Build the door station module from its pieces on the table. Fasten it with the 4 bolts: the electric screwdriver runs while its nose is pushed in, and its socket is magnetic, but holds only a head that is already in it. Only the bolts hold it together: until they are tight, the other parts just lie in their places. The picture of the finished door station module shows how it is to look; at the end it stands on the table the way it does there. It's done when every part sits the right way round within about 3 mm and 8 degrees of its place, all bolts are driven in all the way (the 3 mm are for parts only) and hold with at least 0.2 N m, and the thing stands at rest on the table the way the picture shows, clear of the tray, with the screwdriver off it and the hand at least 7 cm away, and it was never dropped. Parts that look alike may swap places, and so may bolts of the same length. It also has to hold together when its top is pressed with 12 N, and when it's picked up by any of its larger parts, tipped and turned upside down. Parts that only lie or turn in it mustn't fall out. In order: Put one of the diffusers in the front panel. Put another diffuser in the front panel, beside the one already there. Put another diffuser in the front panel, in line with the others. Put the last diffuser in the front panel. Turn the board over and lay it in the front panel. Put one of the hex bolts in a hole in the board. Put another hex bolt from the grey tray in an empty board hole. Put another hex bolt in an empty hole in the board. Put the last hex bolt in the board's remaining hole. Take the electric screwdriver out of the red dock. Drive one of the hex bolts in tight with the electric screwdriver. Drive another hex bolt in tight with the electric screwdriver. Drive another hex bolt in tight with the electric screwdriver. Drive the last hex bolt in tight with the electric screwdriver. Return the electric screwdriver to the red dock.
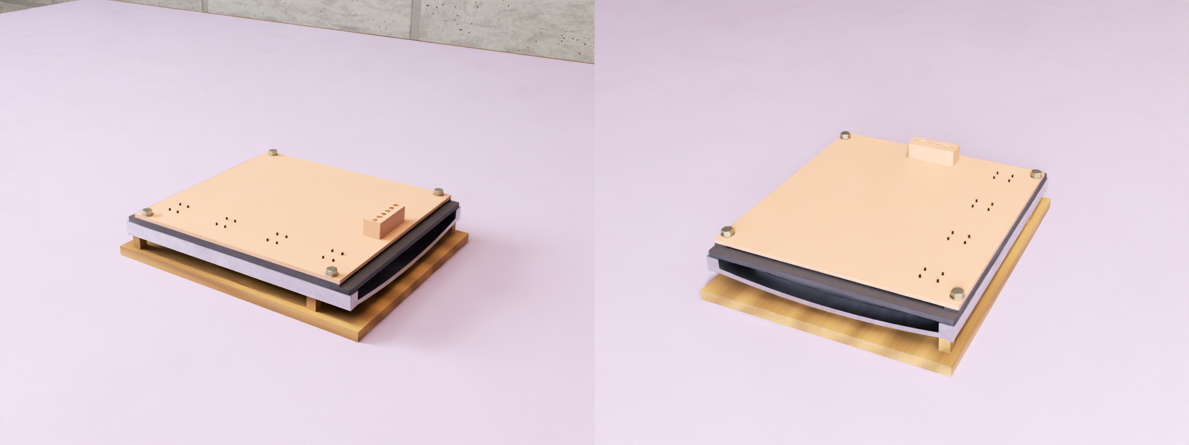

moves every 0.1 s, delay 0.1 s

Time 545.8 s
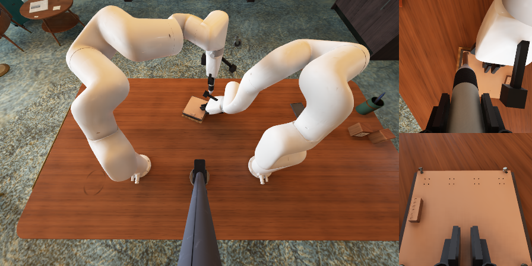C565 R509682381430564532541500591010e575558317 L520638394499600500472499404031e447562318

hold
hold
hold
hold
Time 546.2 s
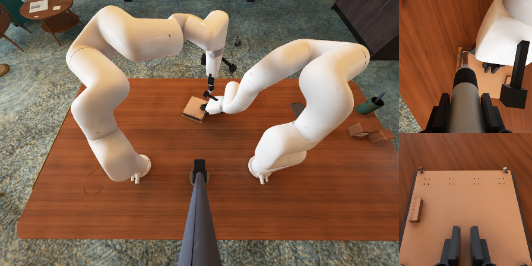C565 R509682381430564532541500591010e575558317 L520638394499600500472499404031e447562318

hold
hold
hold
hold
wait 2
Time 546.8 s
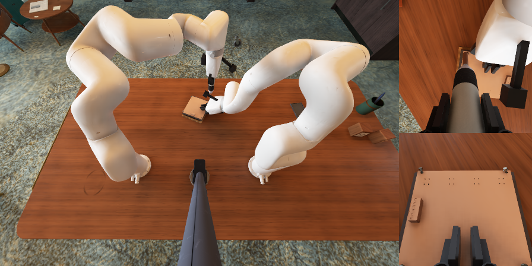C565 R509682381430564532541500591010e575558317 L520638394499600500472499404031e447562318

hold
hold
hold
hold
